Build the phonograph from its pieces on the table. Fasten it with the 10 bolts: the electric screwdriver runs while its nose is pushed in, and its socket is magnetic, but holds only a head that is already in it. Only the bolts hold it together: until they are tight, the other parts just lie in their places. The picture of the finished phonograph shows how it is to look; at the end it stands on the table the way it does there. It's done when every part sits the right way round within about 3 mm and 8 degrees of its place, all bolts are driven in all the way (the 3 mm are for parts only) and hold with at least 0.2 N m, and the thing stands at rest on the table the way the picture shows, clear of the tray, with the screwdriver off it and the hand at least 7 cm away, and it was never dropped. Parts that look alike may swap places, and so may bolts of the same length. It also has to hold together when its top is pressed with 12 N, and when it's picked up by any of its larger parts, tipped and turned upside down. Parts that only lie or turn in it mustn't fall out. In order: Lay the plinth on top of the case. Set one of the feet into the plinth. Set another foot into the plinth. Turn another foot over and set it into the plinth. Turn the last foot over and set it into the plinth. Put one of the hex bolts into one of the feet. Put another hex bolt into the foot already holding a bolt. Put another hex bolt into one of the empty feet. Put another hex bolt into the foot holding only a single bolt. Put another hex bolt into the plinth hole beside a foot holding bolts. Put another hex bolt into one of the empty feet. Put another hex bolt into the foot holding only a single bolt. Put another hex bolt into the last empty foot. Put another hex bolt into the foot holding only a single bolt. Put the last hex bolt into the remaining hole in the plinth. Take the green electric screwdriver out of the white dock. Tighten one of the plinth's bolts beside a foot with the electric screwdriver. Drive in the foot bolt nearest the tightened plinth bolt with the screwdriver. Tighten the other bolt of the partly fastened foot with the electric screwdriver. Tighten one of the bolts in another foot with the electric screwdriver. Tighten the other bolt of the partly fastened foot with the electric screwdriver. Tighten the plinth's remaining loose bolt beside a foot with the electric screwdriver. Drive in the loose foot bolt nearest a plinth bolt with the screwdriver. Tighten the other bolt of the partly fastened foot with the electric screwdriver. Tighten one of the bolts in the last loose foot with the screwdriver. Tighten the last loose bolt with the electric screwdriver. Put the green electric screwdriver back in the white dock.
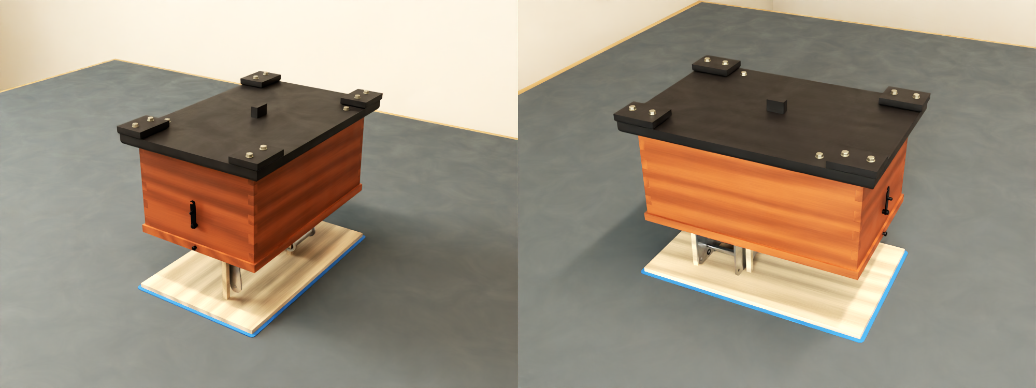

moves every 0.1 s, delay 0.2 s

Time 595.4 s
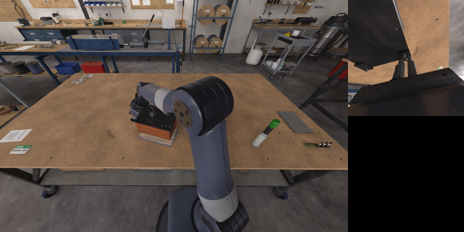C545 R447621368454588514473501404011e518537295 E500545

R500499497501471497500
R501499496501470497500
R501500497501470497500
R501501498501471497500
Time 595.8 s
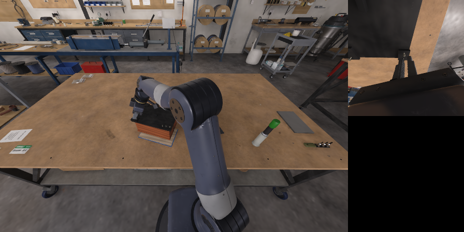C545 R446621367456590496516503401011e516541301 E500545

R502501497501470497500
R503500497502470497500
R502500498502471497500
R502499498501473497500
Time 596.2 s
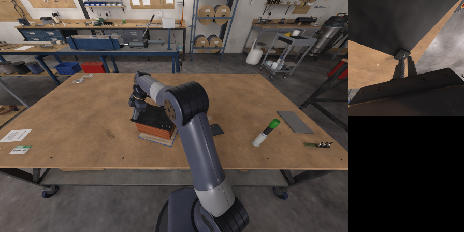C545 R447621366467592479558503419011e511547308 E500545

R503499499500477497500
R504499499500481498500
R502500499501487499500
R501500499501493499500
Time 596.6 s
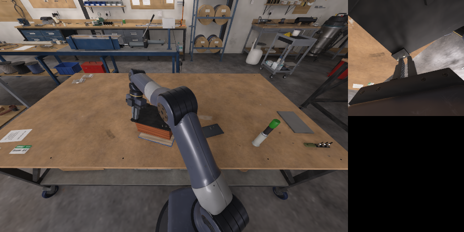C545 R448621366481593470585501447011e506553313 E500545

R501499499500497500500
R501499499500499500500
hold
hold
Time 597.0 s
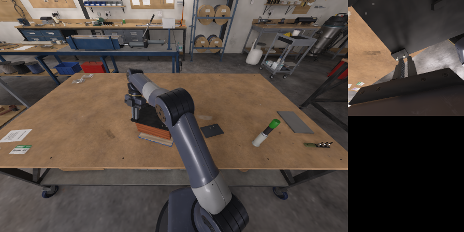C545 R448622366484594469590500456011e504556314 E500545

hold
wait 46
R503497501500501499500
R507495504500502498500
R513492509500505497500
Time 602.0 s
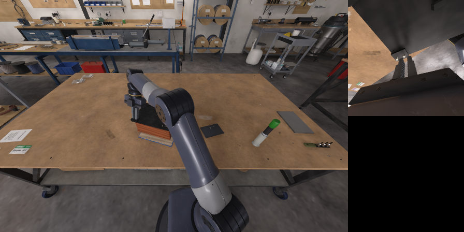C545 R448622366485594469590500456011e504556314 E500545

R519488515499509494500
R528485521499513491500
R536484525499517489500
R541485527500520488500
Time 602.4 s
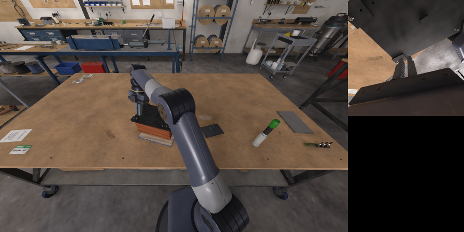C545 R454618371489595470584493447011e506557317 E500545

R543489528501522488504
R543494529502523489500
R543498530503524489500
R544502531504525490497
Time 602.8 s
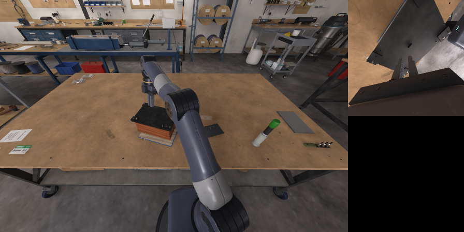C545 R472612384496596472561480423015e510561323 E500545

R544505530505525490500
R545508528505525490500
R546512525503525490500
R547515520502525490500
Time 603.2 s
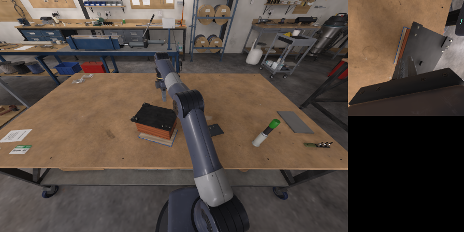C545 R491614397502598478524479405012e517566330 E500545

R547518516501524489500
R550520511500524489500
R551522508499523489500
R548523504499522489500
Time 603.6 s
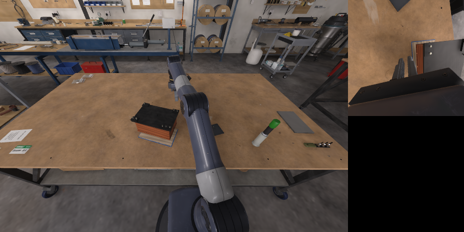C545 R512621406510597478484480403012e524573336 E500545

R547526501498522489500
R545526496497520489500
R544527493496520488500
R543529490495519488500
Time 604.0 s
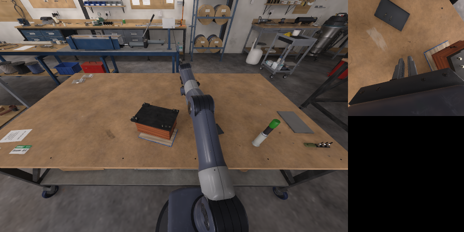C545 R533632408517594471449483416012e532578340 E500545

R543530487494518489500
R542531484494517489500
R539532483495516489500
R535533484496514489500
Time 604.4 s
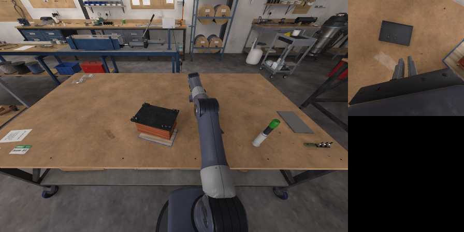C545 R552646403522588458425488435012e539584344 E500545

R529530486497511491500
R521525488498508493500
R516521491499506495500
R510514495500503497500
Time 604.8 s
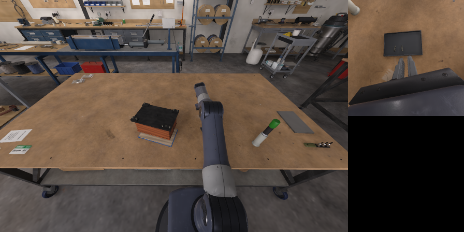C545 R566660397525581448412497452012e546590346 E500545

R505509497500501499500
hold
hold
hold
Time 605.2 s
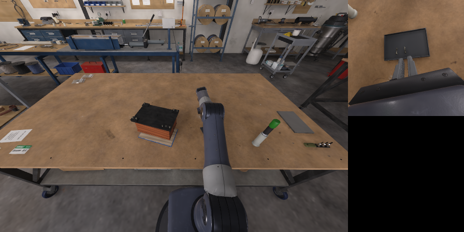C545 R569666395526580446410500456012e548593346 E500545

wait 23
R501500499
R502502496
R505503491
R507504486
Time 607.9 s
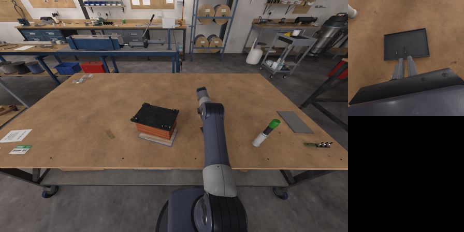C545 R569666395526580446410500456012e548593346 E500545

R508506483
R507505485
R505503489
R502501494
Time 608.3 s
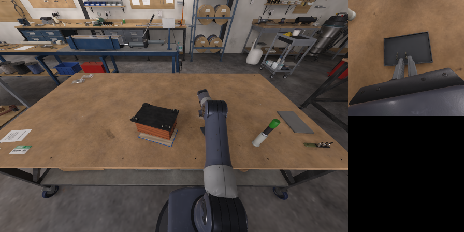C545 R572668390526580446410500456012e550587344 E500545

hold
hold
hold
hold
hold
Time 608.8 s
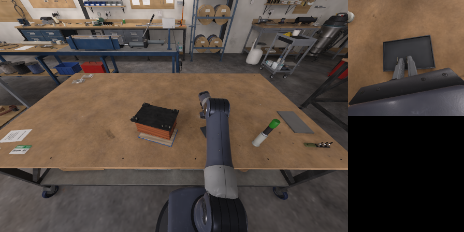C545 R573669387526580446410500456012e550584343 E500545

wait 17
R500500499
R500501499
R501503499
R501503499
R501503499
R500503499
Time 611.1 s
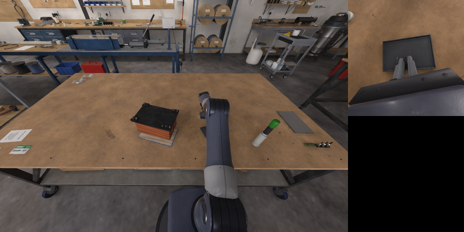C545 R573670387526580446410500456012e550585344 E500545

R500503499
R500503499
R500499499
hold
hold
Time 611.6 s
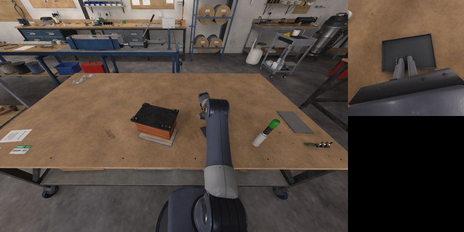C545 R573671387526580446410500456012e550586344 E500545

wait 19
R500500499500500500488
hold
hold
hold
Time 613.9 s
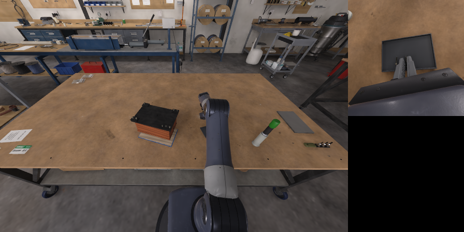C545 R573671387526580446410500456007e550586344 E500545

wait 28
R501499500
R501497500
R499493499
R497487499501500501500
R494480500501499503500
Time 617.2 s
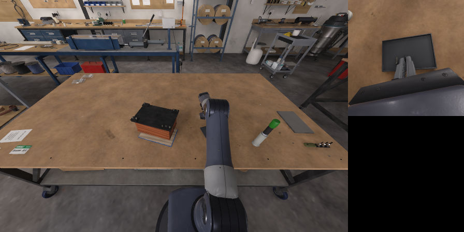C545 R574671387526580446410500456006e550586344 E500545

R489472500501498505500
R483466499501497507500
R478462497502496509500
R474460496503495511500
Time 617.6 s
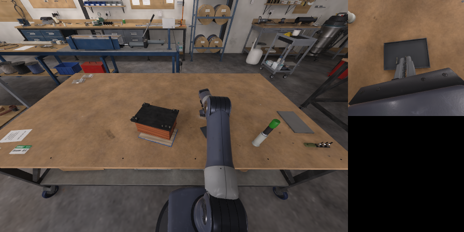C545 R570663387524582447411496455006e549580341 E500545

R471460496503493512500
R469461496503492513500
R468464495504492513500
R466464495504491514500
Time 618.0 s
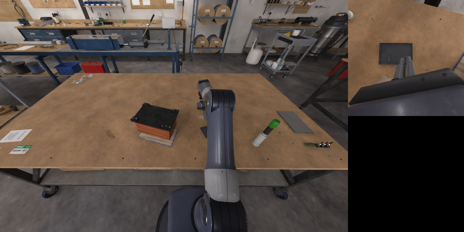C545 R559646386515587452417485447006e546567334 E500545

R464466495504490515500
R463467495504489516500
R462468495505488517500
R460468496506487517500
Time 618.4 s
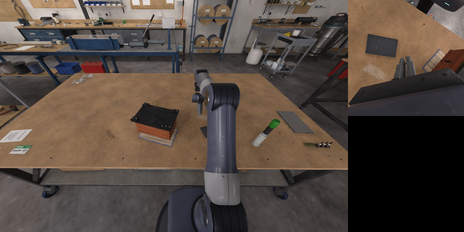C545 R544630385502591459430472434006e542556326 E500545

R457470498507485518500
R456474500507484519500
R453476502508484520500
R452480503509484519500
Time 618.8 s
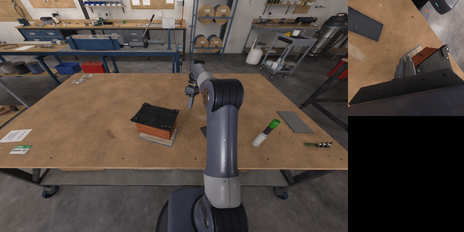C545 R526617384486593466454464419006e539549320 E500545

R451485505509483519500
R449489508509483520500
R452494512509484520500
R453499516510485520500
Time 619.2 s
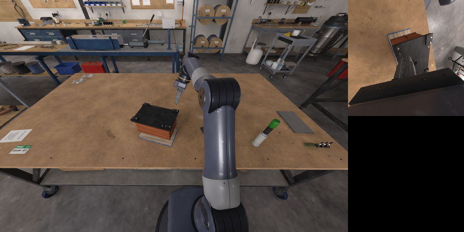C545 R504608385467590472488467407006e534548318 E500545

R452503518510486519500
R453507518510488518500
R456513517510490517500
R461516516509491515500
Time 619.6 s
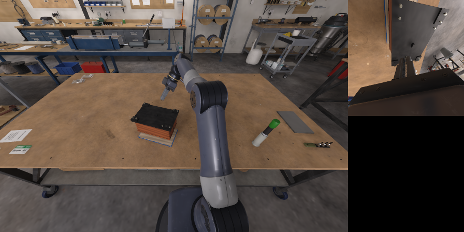C545 R483607392448582474519481404006e529554324 E500545

R468518514507493512500
R475520511505495510500
R484517506504497506500
R491515503503499504500
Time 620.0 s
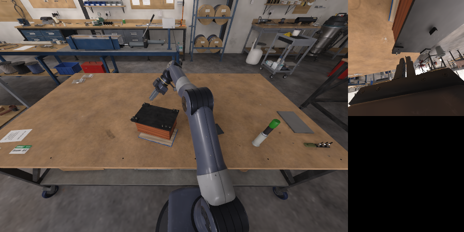C545 R465613399435572475535500406006e524565331 E500545

R497511501
R501506500
R501502499
hold
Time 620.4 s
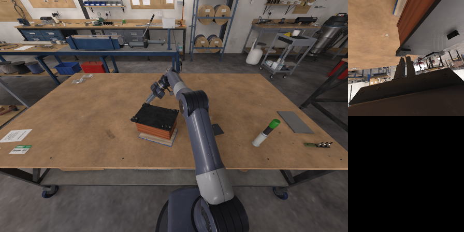C545 R460620401431568476537506407006e522569334 E500545

R501499499
hold
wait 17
R501500500
R500502500
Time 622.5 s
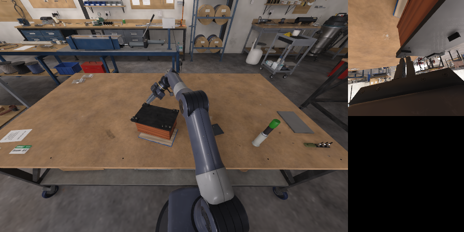C545 R460621401431568476537506407006e522569334 E500545

R500503500
R500503499
R501503499
R501503499
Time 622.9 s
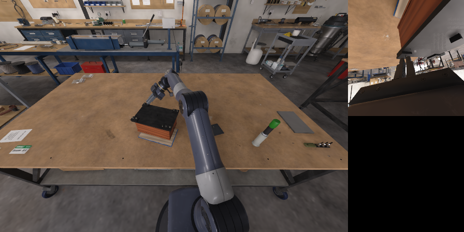C545 R460622401431568476537506407006e522570334 E500545

R501502499
hold
hold
hold
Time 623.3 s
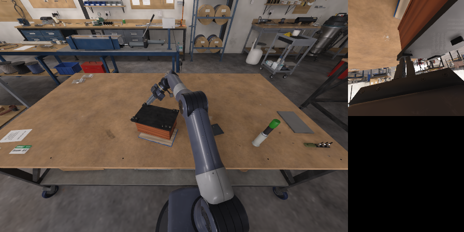C545 R460623401431568476537506407006e522570334 E500545

hold
hold
hold
hold
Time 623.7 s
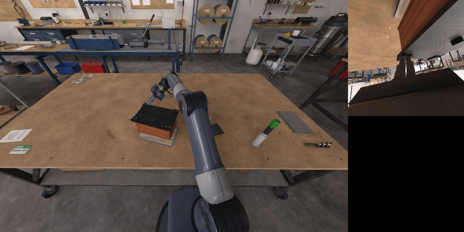C545 R460623401431568476537506407006e522570334 E500545

hold
R501499499500500500515
R501499499500500500504
hold
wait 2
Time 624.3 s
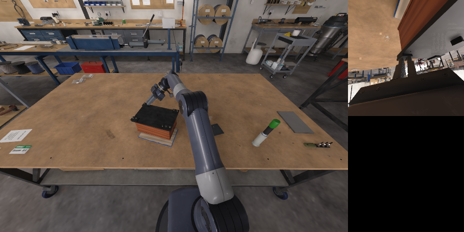C545 R460623401431568476537506407010e522570334 E500545

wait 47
R501498499
R502496499
R503493499
R506489500499500499500
R511485500498501498500
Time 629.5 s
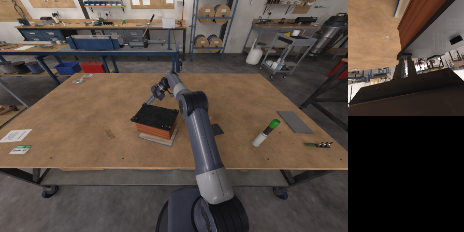C545 R460623401431568476537506407010e522570334 E500545

R519483497497503495500
R527482495496505492500
R537484493493508488500
R545488491491511485505
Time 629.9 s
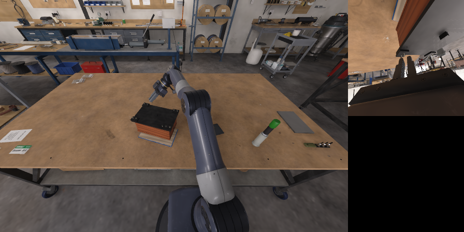C545 R466616401434571476534500406010e524568333 E500545

R548493489490512484500
R552497489490514482500
R554502491490515481497
R553505493490516481500
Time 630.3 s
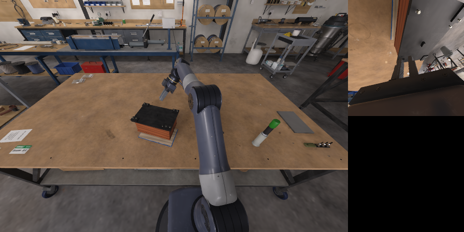C545 R486612397447581476515481403015e530560329 E500545

R552508495489517481500
R551511497490517481500
R552515500491517481500
R550517501491517482500
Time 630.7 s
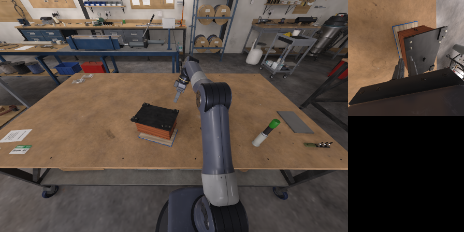C545 R508615395465590473483466407012e536556326 E500545

R549520502491517482500
R547522502493516482500
R547525501493516482500
R545525502494515483500
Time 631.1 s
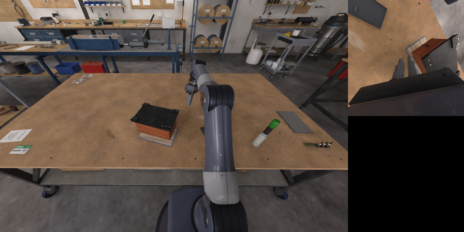C545 R530623396483593468450464421012e541560330 E500545

R543527503494515484500
R541528503495514485500
R540531503495513485500
R540532503495513485500
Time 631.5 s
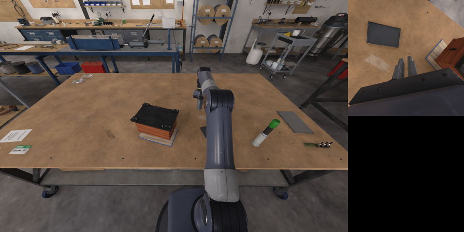C545 R550635397498592461426472439012e546568336 E500545

R537534502496512485500
R534534500496511486500
R529534499497509488500
R525533499498508490500
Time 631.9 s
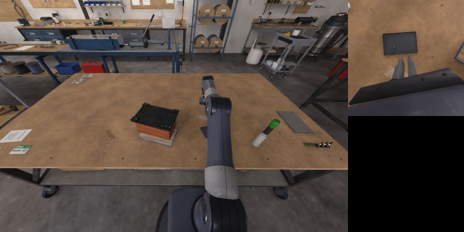C545 R566650398510588453411487457012e551582342 E500545

R518527499498506492500
R512520498499503495500
R507512498500501498500
R503506498500501499500
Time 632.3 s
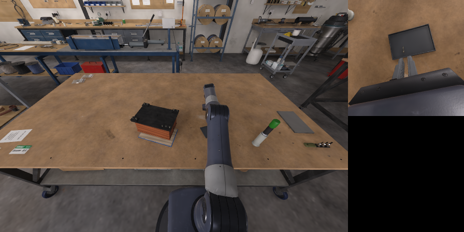C545 R576663398516584448405498467012e554595346 E500545

R501503499
hold
hold
hold
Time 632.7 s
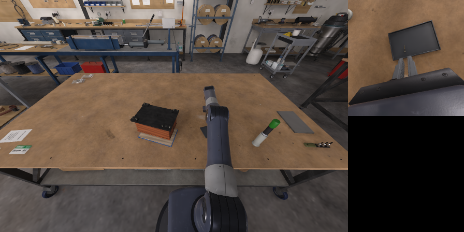C545 R578666398517584448405499468012e555598347 E500545

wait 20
R501500496
R503502491
R504504485
R505505481
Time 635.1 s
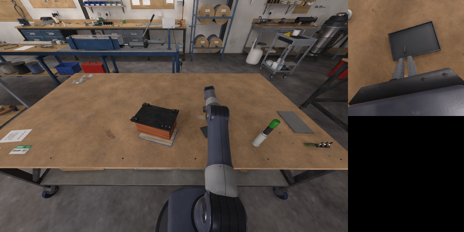C545 R578666397517584448405499468012e555597346 E500545

R505504483
R504503487
R502502492
hold
